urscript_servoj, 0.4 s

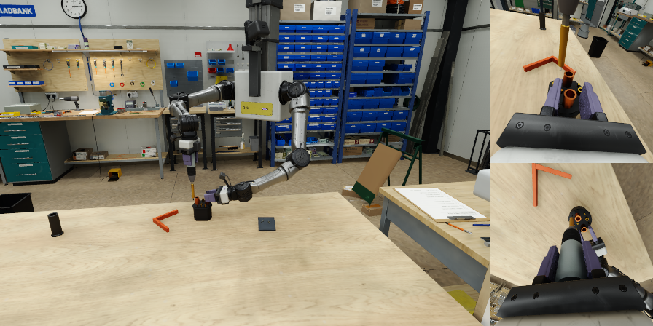R joints 84 12 -95 67 86 -83 -44, 619 -41 295, 0 -2 -100, -99 -16 0, 37. L joints 29 17 -50 65 -52 31 -101, 570 10 113, 41 -90 -18, -91 -41 0, 32. Torso joints 463. Base. Camera 1534 801 689, -81 -49 -32, -52 86 -1
servoj([1.4585, 0.2164, -1.6564, 1.1710, 1.4984, -1.4439, -0.7674]) # right
rq_move(153) # right
servoj([0.5050, 0.3001, -0.8730, 1.1343, -0.9077, 0.5462, -1.7674]) # left
rq_move(169) # left
set_torso([0.463])
set_base([0.000, 0.000, 0.0000])

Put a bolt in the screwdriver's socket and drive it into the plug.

servoj([1.4603, 0.2167, -1.6552, 1.1709, 1.4994, -1.4454, -0.7682]) # right
rq_move(254) # right
servoj([0.5102, 0.2836, -0.8671, 1.1099, -0.9046, 0.5581, -1.7800]) # left
